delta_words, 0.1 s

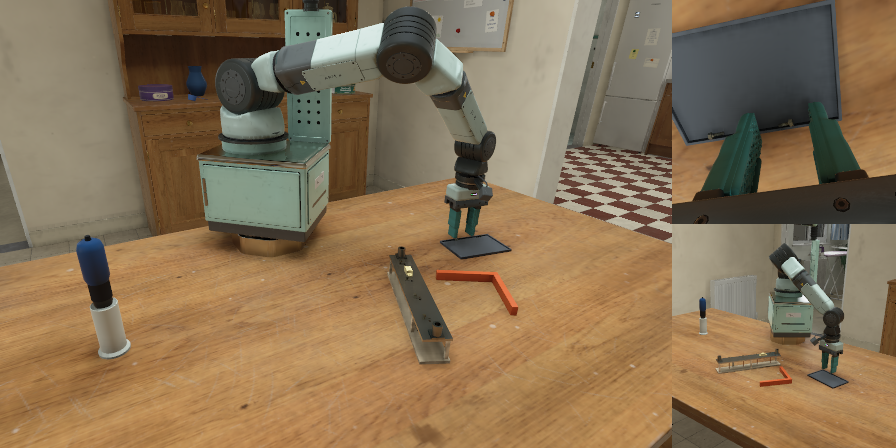R 329 435 972, 0 100 0, -95 0 -32, 40. Camera 472, 1 40 92, 100 -2 0

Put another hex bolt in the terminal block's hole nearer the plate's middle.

R down 2 close 18
